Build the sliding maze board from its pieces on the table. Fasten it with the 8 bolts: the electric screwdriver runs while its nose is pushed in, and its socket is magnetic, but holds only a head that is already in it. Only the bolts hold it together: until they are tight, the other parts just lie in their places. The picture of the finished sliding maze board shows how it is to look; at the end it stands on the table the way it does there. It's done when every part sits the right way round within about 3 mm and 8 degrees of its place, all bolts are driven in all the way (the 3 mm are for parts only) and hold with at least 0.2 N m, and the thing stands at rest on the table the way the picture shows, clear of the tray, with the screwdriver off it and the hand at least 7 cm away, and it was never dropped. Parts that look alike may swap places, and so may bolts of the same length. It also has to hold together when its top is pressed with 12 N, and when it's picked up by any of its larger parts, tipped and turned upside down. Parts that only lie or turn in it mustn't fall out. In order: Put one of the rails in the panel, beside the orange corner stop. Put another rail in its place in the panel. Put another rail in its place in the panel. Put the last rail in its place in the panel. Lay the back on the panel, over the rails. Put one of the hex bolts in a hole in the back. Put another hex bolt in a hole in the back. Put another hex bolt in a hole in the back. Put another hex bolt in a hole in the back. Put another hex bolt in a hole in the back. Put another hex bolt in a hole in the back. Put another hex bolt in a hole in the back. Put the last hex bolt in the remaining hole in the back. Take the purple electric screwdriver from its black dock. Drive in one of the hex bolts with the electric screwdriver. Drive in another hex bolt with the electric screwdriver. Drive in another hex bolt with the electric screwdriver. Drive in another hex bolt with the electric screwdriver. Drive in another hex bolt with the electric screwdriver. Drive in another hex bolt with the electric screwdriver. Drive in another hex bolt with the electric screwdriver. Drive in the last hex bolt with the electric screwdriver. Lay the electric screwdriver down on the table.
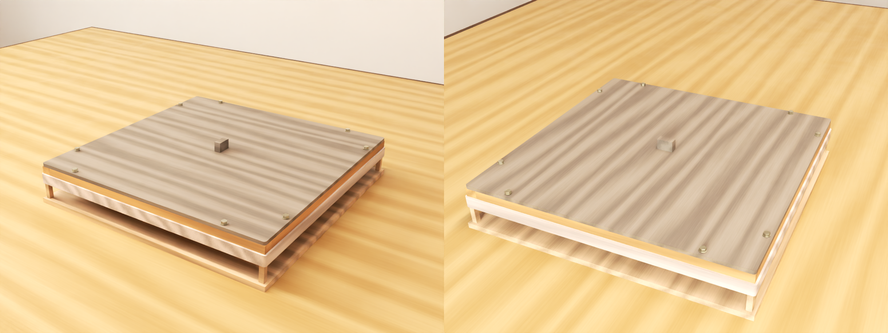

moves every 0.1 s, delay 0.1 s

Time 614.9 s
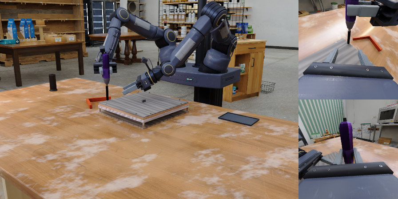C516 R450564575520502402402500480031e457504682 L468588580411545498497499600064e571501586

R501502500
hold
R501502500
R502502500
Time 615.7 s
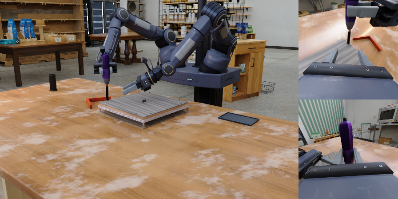C516 R450565575520503402402501480031e457504682 L468588580411545498497499600064e571501586

hold
hold
hold
R501502501
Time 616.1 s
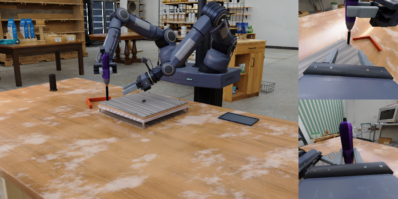C516 R450565575521503402402501479031e457505682 L468588580411545498497499600064e571501586

hold
R500503500
hold
hold
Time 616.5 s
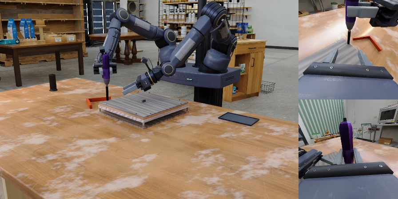C516 R450565575520502402402501480031e457505682 L468588580411545498497500600064e571501586

hold
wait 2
R501502501
hold
hold
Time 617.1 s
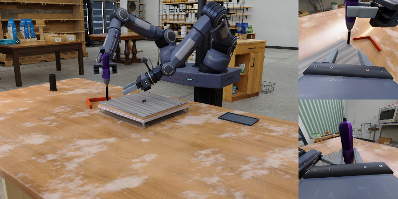C516 R450565575520502402402501480031e457505682 L468588580411545498497499600064e571501586

hold
hold
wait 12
R501499500 L504499503500501499500
R500489500 L512498509499504498500
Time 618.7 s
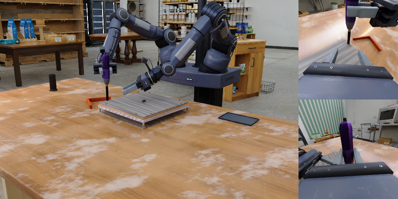C516 R450565575520502402402501480031e457504682 L468588580411546498497499600064e571501586

R504482504 L520496516498508496500
R514476514499498500500 L525496522498512493500
R525481525499496500500 L528496525498514492500
R533487533499494500500 L528498524498516493500
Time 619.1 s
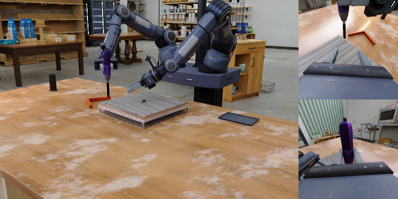C516 R454558579522503402402501478031e459496687 L477587587415552508511502599064e580496585

R538491538500493500500 L528498525498517494500
R538494539500493500500 L528498526499517494500
R536495538499493500500 L529496526500517494500
R534496536499493500500 L529496523500516496500
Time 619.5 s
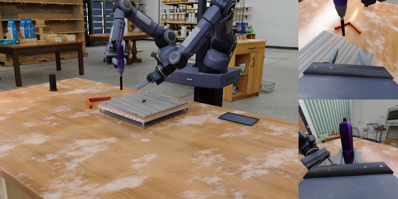C516 R470555595531503405405501469031e461488696 L489585598425560527535502594064e580486592

R531497532499493500500 L525496519501513497500
R526497527499495500500 L519497515501509498500
R520498522500497500500 L512497510500505499500
R515501517500498500500 L507499505
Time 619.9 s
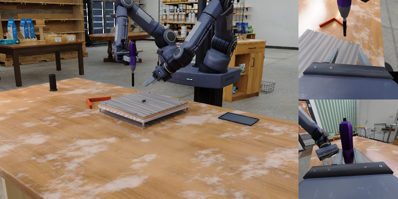C516 R482554608538502408408501462031e462484701 L499584605433563539550500586064e582483595

R510502511 L502499502500501500500
R505501505
hold
hold
